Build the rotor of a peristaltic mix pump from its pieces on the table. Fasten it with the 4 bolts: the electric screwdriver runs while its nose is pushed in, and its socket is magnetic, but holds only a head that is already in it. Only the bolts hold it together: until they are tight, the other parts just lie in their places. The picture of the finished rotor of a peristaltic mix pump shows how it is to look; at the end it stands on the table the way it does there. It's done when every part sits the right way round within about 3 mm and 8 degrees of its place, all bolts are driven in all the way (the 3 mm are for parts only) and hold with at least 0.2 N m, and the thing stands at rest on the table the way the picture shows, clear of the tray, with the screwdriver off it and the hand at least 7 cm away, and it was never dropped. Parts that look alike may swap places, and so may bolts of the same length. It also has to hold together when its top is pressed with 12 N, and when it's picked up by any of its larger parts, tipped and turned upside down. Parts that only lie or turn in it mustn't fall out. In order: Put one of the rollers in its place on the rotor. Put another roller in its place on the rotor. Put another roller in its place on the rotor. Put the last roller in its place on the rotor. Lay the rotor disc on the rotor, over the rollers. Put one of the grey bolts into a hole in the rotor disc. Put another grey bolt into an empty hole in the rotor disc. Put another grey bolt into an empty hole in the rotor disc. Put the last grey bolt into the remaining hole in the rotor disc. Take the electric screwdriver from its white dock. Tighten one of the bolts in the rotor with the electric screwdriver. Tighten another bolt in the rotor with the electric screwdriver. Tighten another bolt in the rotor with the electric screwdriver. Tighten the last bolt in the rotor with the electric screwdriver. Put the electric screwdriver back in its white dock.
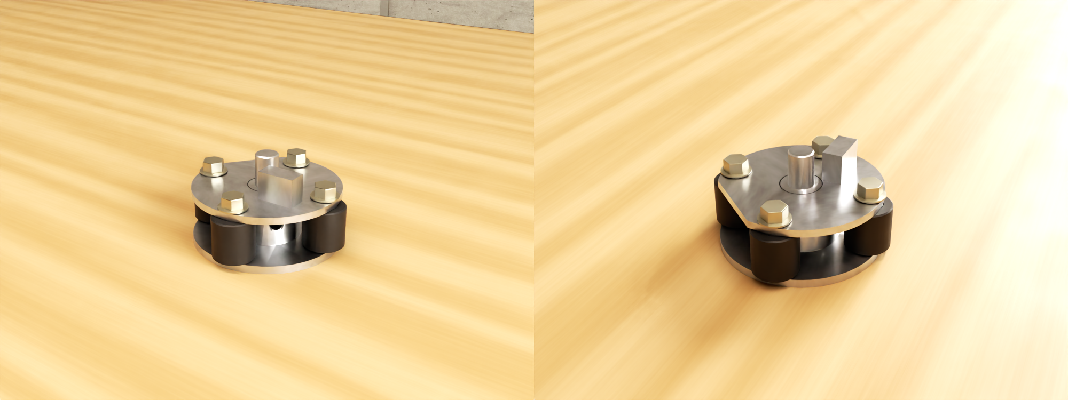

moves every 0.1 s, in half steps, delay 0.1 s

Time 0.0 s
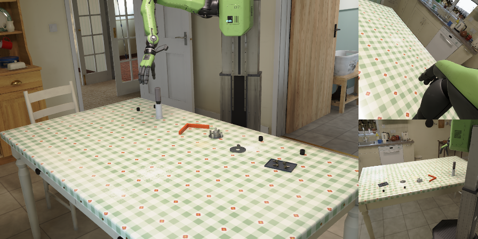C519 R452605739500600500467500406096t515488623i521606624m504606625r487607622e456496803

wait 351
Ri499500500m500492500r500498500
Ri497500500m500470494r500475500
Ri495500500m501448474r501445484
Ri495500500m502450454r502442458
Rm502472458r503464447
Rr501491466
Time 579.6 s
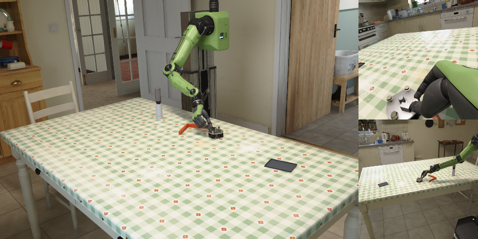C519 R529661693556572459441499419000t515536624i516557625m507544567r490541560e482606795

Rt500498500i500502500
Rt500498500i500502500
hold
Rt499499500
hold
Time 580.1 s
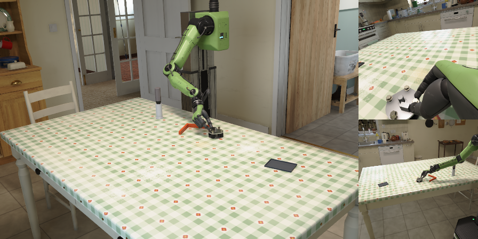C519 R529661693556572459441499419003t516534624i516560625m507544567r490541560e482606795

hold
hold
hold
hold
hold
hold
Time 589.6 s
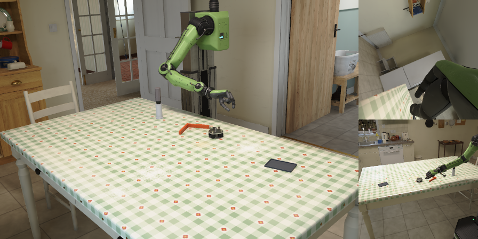C519 R560645722530563429584447487006t515532624i516562625m506543574r490540566e475607806

R508502532472484515500
R507502534472486515500
R505500535471486513500
R504500537469486515500
R504500537469488515500
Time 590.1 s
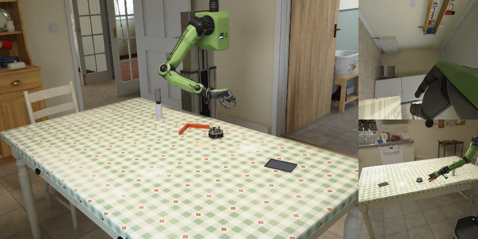C519 R562645732533544416591460515006t515532624i516562625m506543574r490540566e473609814

R501500537471490513500
R500500538469490512500
R500498538468490514500
R498496537469492512500
R497496535472492512500
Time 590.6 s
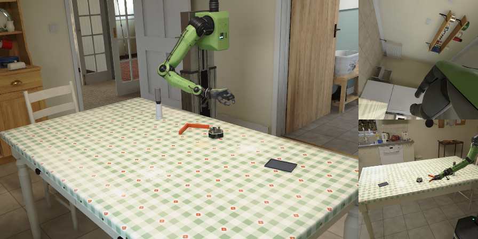C519 R563644741536525410592477531006t515532624i516562625m506543574r490540566e472609820

R496496527478494509500
R496498518485496505500
R497498509492498503500
R500500503
hold
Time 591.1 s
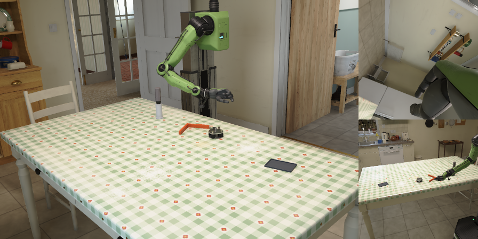C519 R562643746539513409592488537006t515532624i516562625m506543574r490540566e471609825

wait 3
Rt500498501i500504501m500500502
Rt500487503i500516503m499502516r500499508
Rt500471502i500528502m498520539r499505532
Rt500463498i502535498m497543545r497536552
Rt501470496i503527496m498552531r496564543
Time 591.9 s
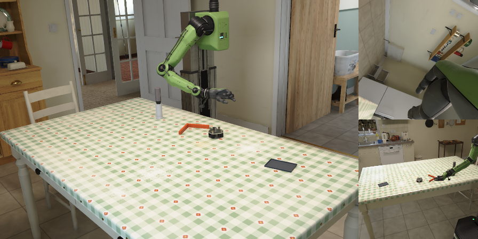C519 R562643746538513409592488537029t515518627i515579628m505547595r490538579e471609825

Ri505515497m500538511r499558520
Rm501522500r501526502
Rm501511499r501511498
hold
hold
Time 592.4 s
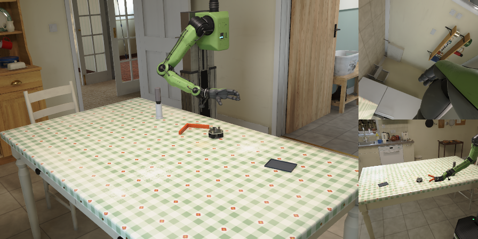C519 R562643746538513409592488537096t515488623i521604625m504605625r488604622e471609825

R500502500 B495500495
R497506497 B485500484
R487512496500500500500 B472501470
R479518496 B459502457
R474520495500500503500 B449502448
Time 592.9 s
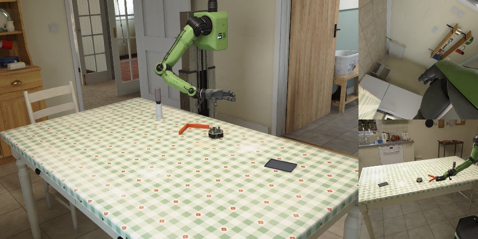C519 R552644749534514407594488532096t515488623i521604625m504606625r487607621e465609833

R477520495 B443503442
R482518496 B439503436
R486514498 B436504434
R492506500 B437504436
B441503440
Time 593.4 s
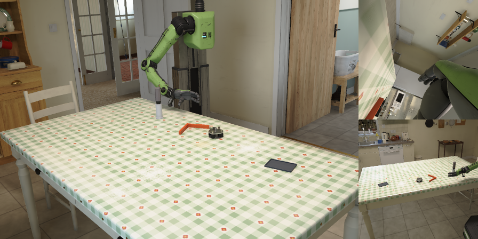C519 R494650779510514401599489508096t515488623i521604625m504606625r487607621e434608886

R510496498 B448503448
R518490495 B457502455
R523486497 B467501467
R524482498500500500500 B479501480
R525478497499500499500
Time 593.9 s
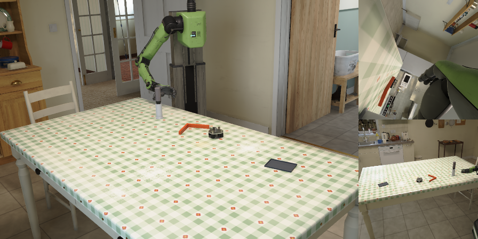C519 R468648807494514401599489492096t515488623i521604625m504606625r487607621e426609917

R524478495
R518486495
R510492501
R503494506499500499500
hold
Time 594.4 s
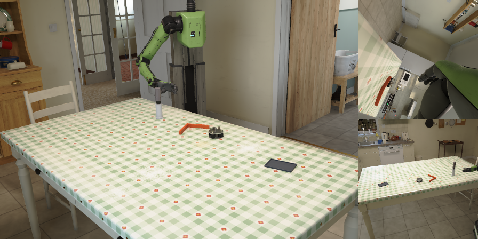C519 R471643809492513401599488491096t515488623i521604625m504606625r487607621e426609921

hold
R500500497
hold
hold
hold
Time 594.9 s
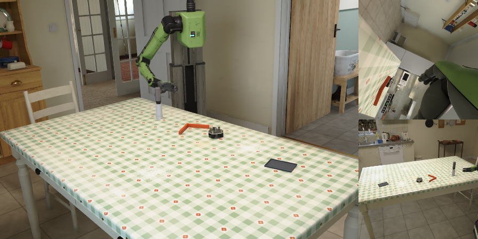C519 R471643810493513401599488491096t515488623i521604625m504606625r487607621e426609922

hold
hold
hold
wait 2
R498500496
R488496483499500507500
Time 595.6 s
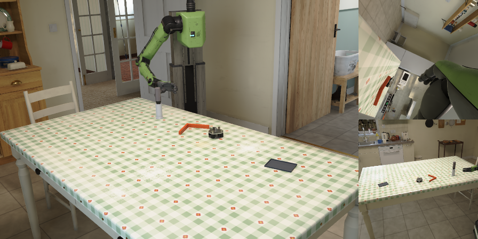C519 R471643810493513401599488491096t515488623i521604625m504606625r487607621e426609922

R474494467496500513500
R461490449496500518500
R453486442495502523500
R459486453496502518500
R472490468497502511500
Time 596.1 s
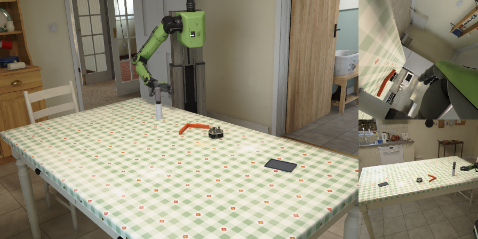C519 R463640800491509401600501491096t515488623i521604625m504606625r487607621e421606913

R487494485497502506500
hold
hold
hold
hold
hold
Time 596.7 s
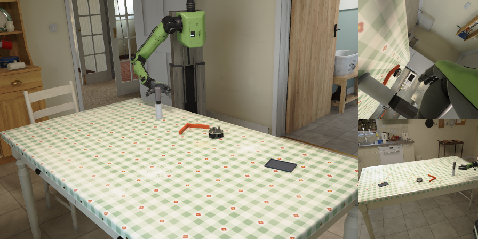C519 R459639795490506401599506490096t515488623i521604625m504606625r487607621e419605909

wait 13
R500500500
R503500491500504500500
R507502481500510500500
R511502469500516500500
R509502456500520500500
R504502446500520500500
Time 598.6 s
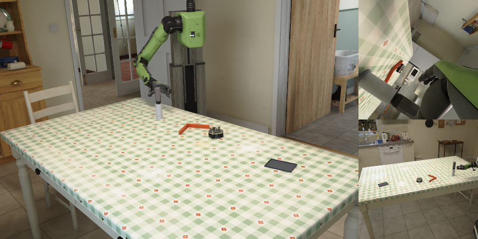C519 R460639789479506402598506479096t515488623i521604625m504606625r487607621e426611907

R500504442500520500500
R494506445501518501500
R492504451501514501500
R490504458500510500500
R488502464500508500500
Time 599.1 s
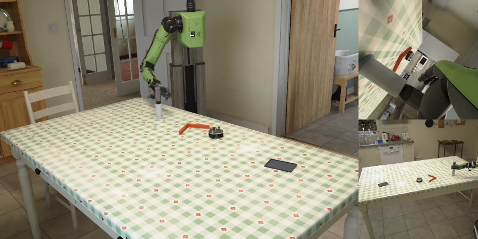C519 R458641775465506407594506465096t515488623i521604625m504606625r487607621e436618897

R486502465500508500500
R485502466500508500500
R485502469500506500500
R487500473500506500500
R492500482
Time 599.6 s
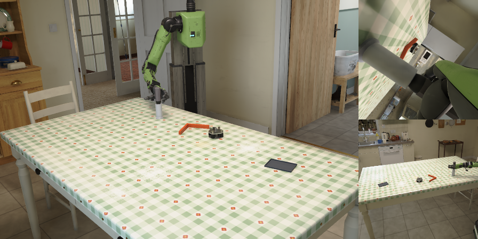C519 R454641767459506409591506460096t515488623i521604625m504606625r487607621e439619891

hold
R500500500
hold
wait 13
R498500496
R496500493500502500500
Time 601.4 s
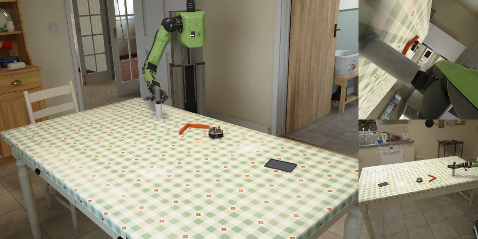C519 R454641766458506409591506459096t515488623i521604625m504606625r487607621e440619889

R494500489501502499500
R493500487501502499500
R496500490500502500500
hold
hold
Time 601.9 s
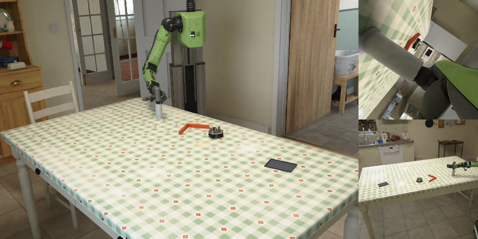C519 R452641763457507410590506457096t515488623i521604625m504606625r487607621e441619887

hold
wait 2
Rt501502501i500495501m500499500
Rt506517504i500465500m500480499r500490502
Rt513541501i500439477m501446481r501456495
Rt514561489i500446445m501439454r502435469
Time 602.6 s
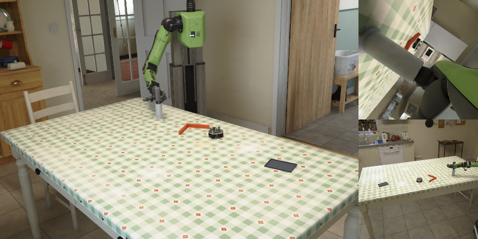C519 R452641763457507410590506457072t519498626i521578628m505592625r488599623e441619887

Rt511552480i501478445m500461444r502446444
Rt506533481i500500467m500489461r502477446
Rt503516488i500506488m500499487r501497473
Rt500509492i500505489m500501492
Rt501505495i500506490m500501492r500502492
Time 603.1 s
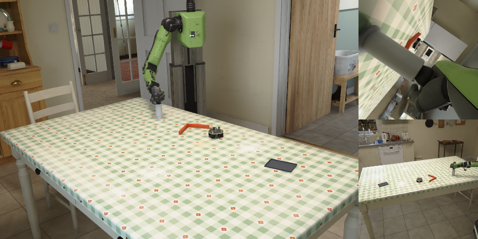C519 R452641763457507410590506457000t534560607i521538573m505538573r490534569e441618887

Rt501504497i500506489m500501491r500502490
Rt501502498i500507488m501502490r500503489
Rt500503497i500508488m501503489r500504489
Ri500508487m500503488r500504488
Ri500509487m500504488r500505487
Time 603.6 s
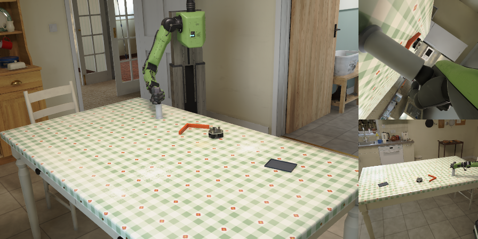C519 R452641763457506410590506457000t535563603i520537571m506537571r491534567e441618886

Ri500509486m500505488r500506487
Rm500505487
Ri501509486m500506486r499507486
hold
hold
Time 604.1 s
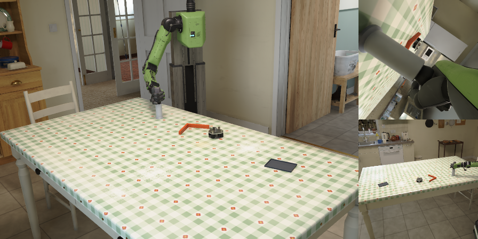C519 R452641763457506410590506457000t535563603i520537570m505536570r490533566e441618886

Rr500508486
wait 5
Rr500507486
Rr500507485
Ri500509486m501507486
hold
hold
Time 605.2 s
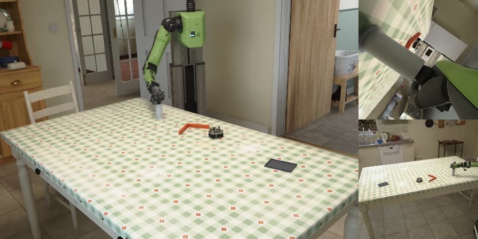C519 R452641762457506410590506457000t535563603i520536570m506536569r491532565e441618886

Rm500507487
Rr500508486
hold
hold
hold
hold
hold
hold
hold
hold
hold
hold
Rm500507487
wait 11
Ri501510487
hold
hold
hold
hold
hold
Rr499508486
hold
hold
Rm500507488
Rr500508486
hold
hold
hold
hold
hold
hold
hold
hold
R503490503
R503472500
R503450497i500510487
R501436499
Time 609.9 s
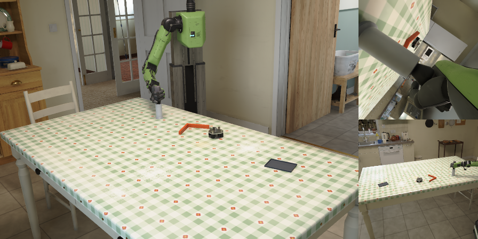C519 R452636762456506410590506457000t535563603i520536570m505536569r491532565e439617886

R501432501
R500430503
R500432500
R503434497500502500500
R508444491499504499500
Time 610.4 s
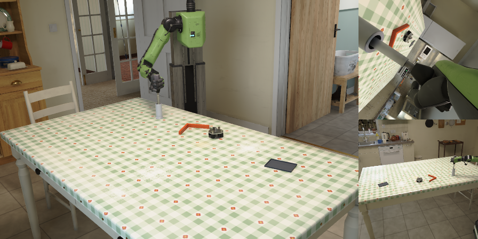C519 R452620762456506410590506456000t535563603i520536569m505536569r491532565e433613885

R518466481499506499500
R521486481
R514498491
R503498500501500499500
hold
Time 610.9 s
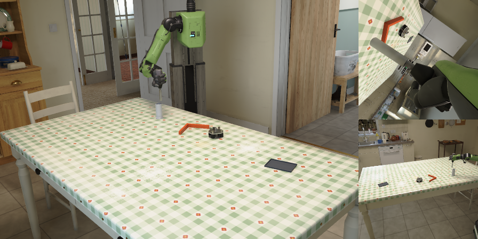C519 R456614758453505412588505453000t535563603i520536569m505536569r491532564e436614881

hold
R503500503i501510487
R503500503 B501500501
R510500501 B504500510
R527502498499498499500 B510500523
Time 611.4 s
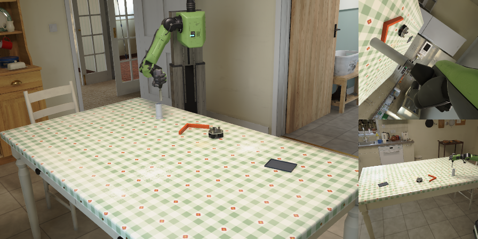C519 R456614758453505412588505454000t535563603i520536569m505536569r491532564e436614881

R555502492497498500500 B517501538
R570504487497498500500 B523501547
R568504490 B528501554
R551502499499498499500 B530501559
R540500505 B531501564
